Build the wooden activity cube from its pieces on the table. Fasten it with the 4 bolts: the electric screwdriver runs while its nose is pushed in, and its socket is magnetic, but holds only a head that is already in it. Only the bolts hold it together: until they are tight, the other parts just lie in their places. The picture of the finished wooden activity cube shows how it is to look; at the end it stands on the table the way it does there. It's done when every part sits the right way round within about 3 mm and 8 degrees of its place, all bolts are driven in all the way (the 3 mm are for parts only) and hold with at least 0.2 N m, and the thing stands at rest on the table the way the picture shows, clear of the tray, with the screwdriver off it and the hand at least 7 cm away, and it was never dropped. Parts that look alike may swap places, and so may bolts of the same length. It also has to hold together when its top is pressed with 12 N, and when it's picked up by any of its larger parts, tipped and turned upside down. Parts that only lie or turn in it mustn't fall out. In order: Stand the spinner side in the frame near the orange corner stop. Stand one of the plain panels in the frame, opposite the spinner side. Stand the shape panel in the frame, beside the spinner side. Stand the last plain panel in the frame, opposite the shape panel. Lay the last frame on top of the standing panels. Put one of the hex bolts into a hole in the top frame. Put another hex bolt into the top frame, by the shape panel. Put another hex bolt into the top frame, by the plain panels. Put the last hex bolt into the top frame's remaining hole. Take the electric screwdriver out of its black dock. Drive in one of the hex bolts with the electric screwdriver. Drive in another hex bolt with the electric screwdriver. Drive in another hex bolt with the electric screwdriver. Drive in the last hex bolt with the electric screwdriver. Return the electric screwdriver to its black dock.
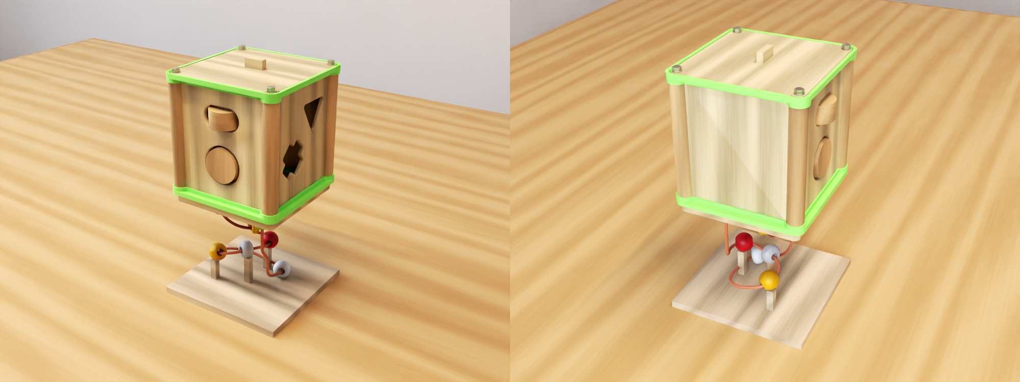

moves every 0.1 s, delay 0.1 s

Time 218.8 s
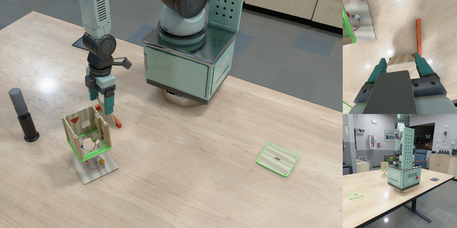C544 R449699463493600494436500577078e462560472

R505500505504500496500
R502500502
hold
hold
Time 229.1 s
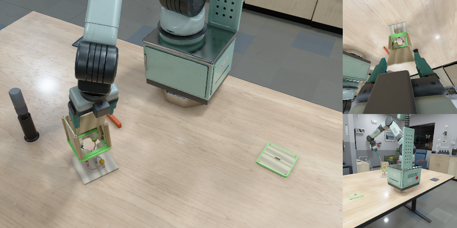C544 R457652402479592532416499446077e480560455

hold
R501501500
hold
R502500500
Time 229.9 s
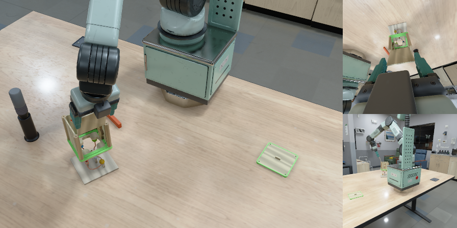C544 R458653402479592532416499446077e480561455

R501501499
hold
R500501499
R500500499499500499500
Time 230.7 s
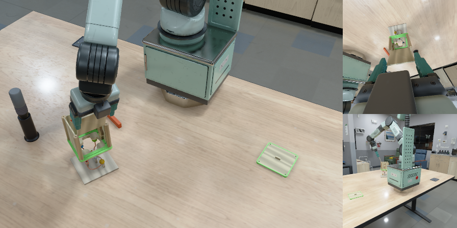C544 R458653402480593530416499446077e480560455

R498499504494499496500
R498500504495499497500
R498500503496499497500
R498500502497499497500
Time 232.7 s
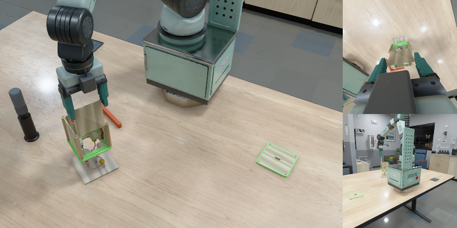C544 R454652408501600498417500444077e473551476

hold
Re523494489
hold
hold
hold
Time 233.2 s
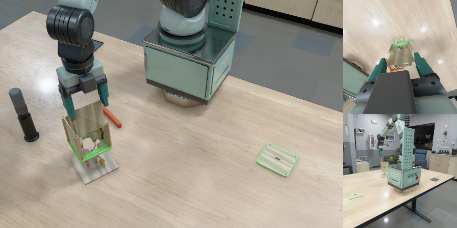C544 R454652408501600498417500444077e479549473

hold
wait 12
R500503501
R500506501
R500509500
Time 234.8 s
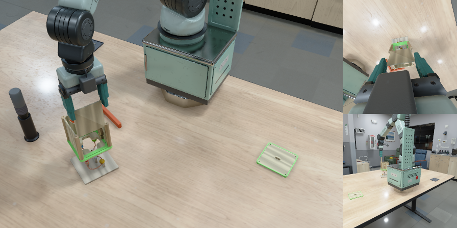C544 R454653408501600498417500444077e478549473

R500512500
R499515500
R499517500
R499519500
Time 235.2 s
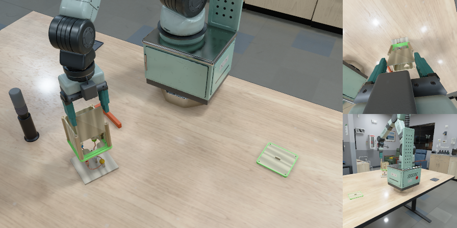C544 R453658408501600498417500444077e477551471

R500520500
R500518500
R500516500
R501513500
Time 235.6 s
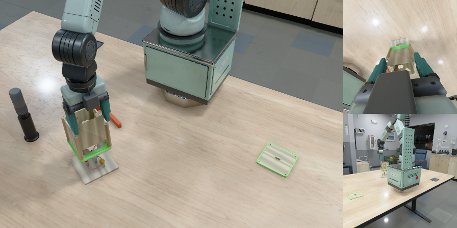C544 R453666408501600499417500444077e474554468

R501510500
R501508500
R500505500
R500502500
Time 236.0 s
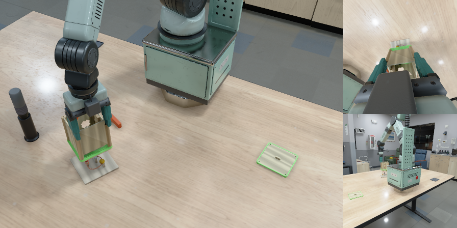C544 R454671408501600499417500444077e473556466

hold
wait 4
R500500500500500500514
R500500500500500500513
hold
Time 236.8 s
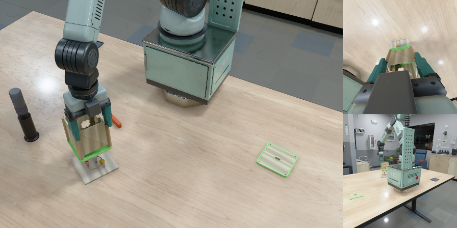C544 R454671408501600498417500444087e473557466

hold
R500500500500500500503
R500498500
R500494500
R500489500
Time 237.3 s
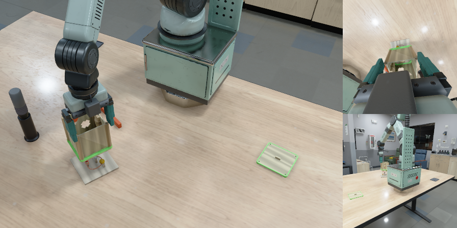C544 R454671408501600499417500444094e473556466

R500485500
R500485501
R499487501
R499492500
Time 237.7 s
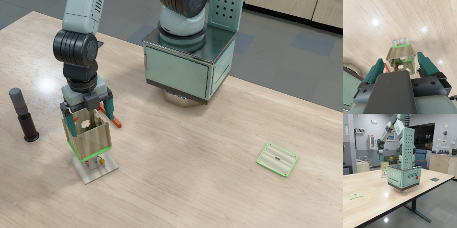C544 R454665408501600498417500444094e475554468

R500497500
hold
hold
hold
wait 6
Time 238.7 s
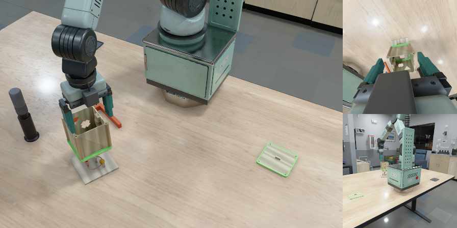C544 R454663408501600498417500444094e475553469

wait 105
R504501500500500500460
R512503501500500500460
R523506502500500500460
R533510504500499500460
R540512505500497500460
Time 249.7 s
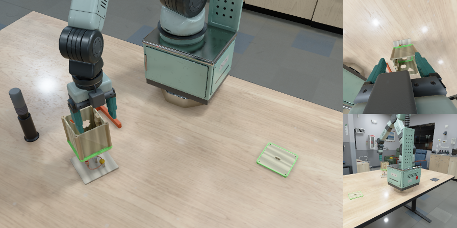C544 R459664409501600499417500444074e478552469

R546513506500496500462
R548513506500496500500
R550514506500496500500
R550515506501496500500
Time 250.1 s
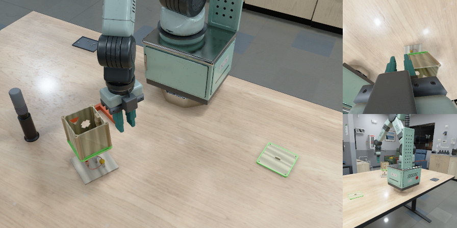C544 R478670411501600499420500440022e485550466

R550515506501496500500
R549514505500496500500
R549513505500496500500
R552514506500495500500
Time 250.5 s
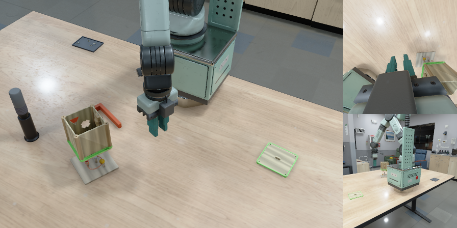C544 R499676413500600499424499435022e495551460

R552514507500495499500
R551514507500496499500
R551514506500496500500
R550515505500496500500
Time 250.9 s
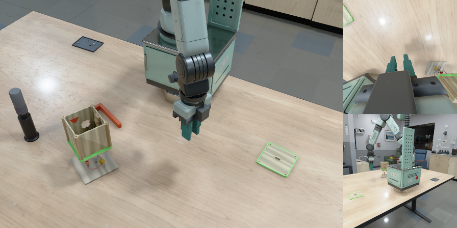C544 R522682415501600499429500430022e508553454

R549516506501496500500
R549515507501496500500
R549514507500496500500
R551514507500495500500
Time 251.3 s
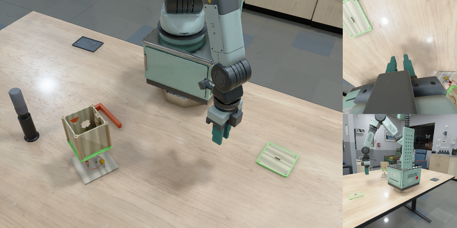C544 R543689417500600500433500426022e523558449

R551512505500495500500
R550512505500496499500
R548514506500496499500
R546514506500496500500
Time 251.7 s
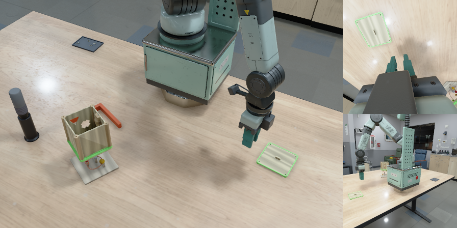C544 R565695419500600500438500422022e539564447

R547513506500496500500
R542512505500497500500
R535513504
R524514502
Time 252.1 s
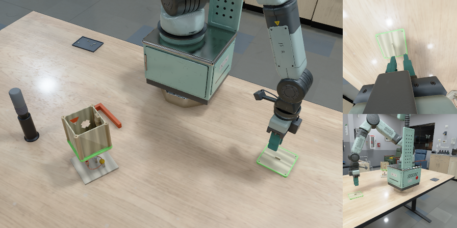C544 R585700421499600501442500418022e552571446

R512514501
R504510500
R501505500
R500501500
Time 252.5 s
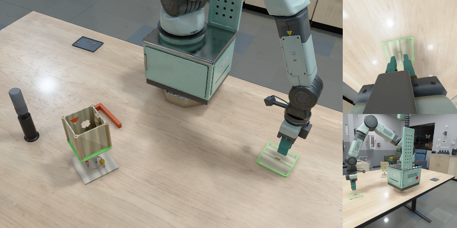C544 R591706422499600501443500418022e558577446

hold
hold
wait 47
R499504501
R497510503
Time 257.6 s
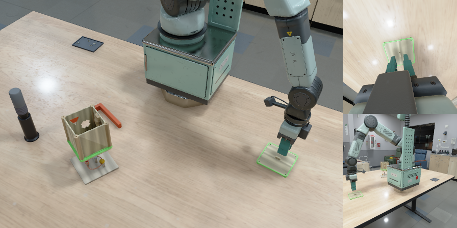C544 R591706422500600500442500418022e558577445

R496517504
R497521503
R498520502
R499515502
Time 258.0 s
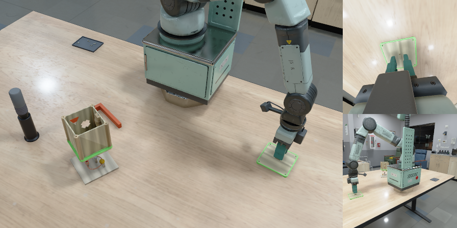C544 R590714423500600501442500418022e560581444

R500509500
R500506499
hold
R500502500
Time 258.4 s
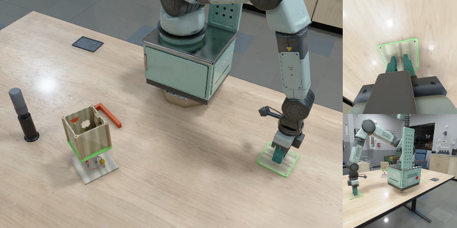C544 R590718423500600501443500418022e562585443

R500501500500500500478
hold
hold
hold
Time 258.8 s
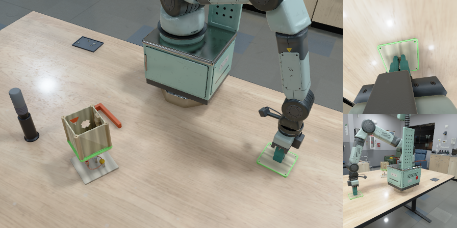C544 R590718423500600500443500418005e562585443

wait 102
R500499500
R499493500
R498485501
R492473501500504500500
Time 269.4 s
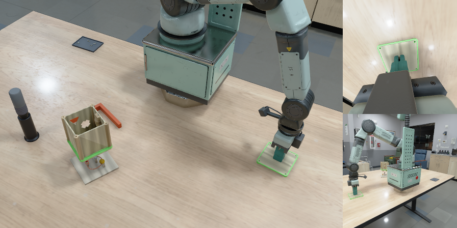C544 R590717423500600500443500418004e562584443

R483464500500508500500
R470465499501517501500
R458471498501527501500
R453476498501533501500
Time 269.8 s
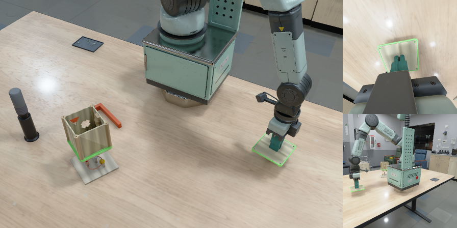C544 R582703423499600501432500427004e554572447

R451479498502535501500
R452481499502535501500
R451481500502535501500
R451482500502535501500
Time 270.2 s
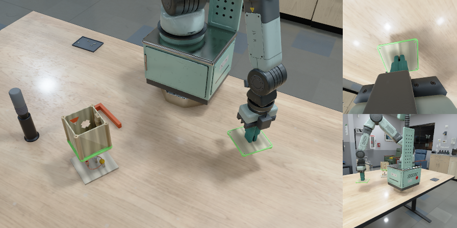C544 R561694423499600503405500470004e542561450

R451483501502536500500
R452483500502536500500
R453483498502535500500
R453483498502534500500
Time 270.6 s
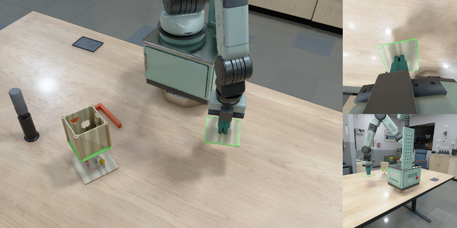C544 R540686424501600505403500523004e529554454

R451482500501534500500
R451481500501535499500
R452481500501535499500
R453482499501535499500
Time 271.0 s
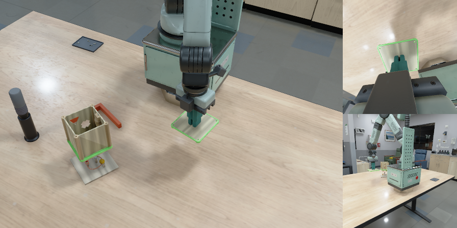C544 R519678424506600506428500569004e517548460

R453482497501535499500
R451482496501535499500
R450484496501534499500
R450484497500534498500
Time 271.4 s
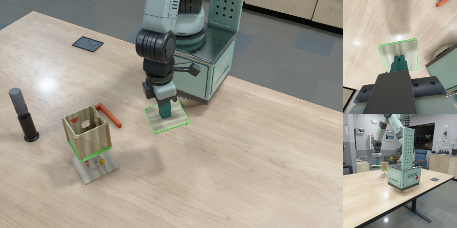C544 R498670423510599503473500596004e509545466

R451483499500535498500
R451482499500535499500
R450482497500535499500
R451484496500534499500
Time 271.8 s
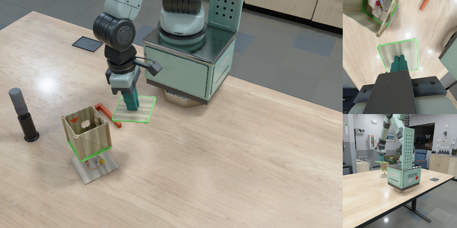C544 R477663423512599497525500597004e503544469

R449486496499534499500
R451493498499531499500
R451500500499529499500
R463510500499521500500
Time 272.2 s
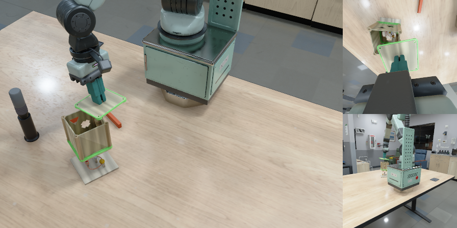C544 R455657422511599490569499573004e497546467

R477519500500512500500
R489520500500505501500
R497515500
R500510500
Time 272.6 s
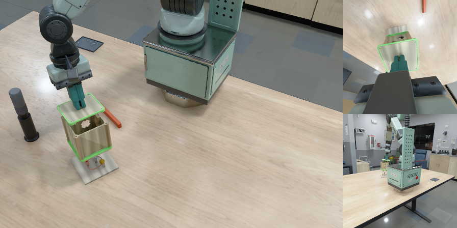C544 R444664423509599488583499556004e490551462

R501508500
hold
hold
R500500499
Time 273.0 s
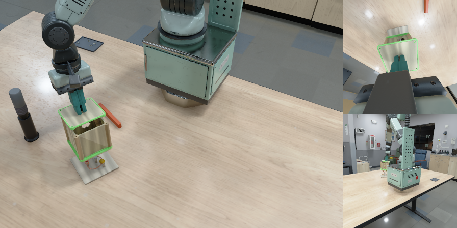C544 R444667423509599487583500556004e489553460

hold
R500500500
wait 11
R501500499
R503499496500500499500
R504499494
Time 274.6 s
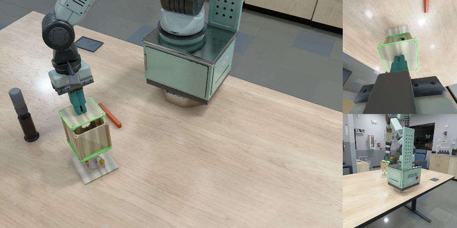C544 R444667422509599487583500556004e489553460

R504501494
R503502495
R502502497
R501501498
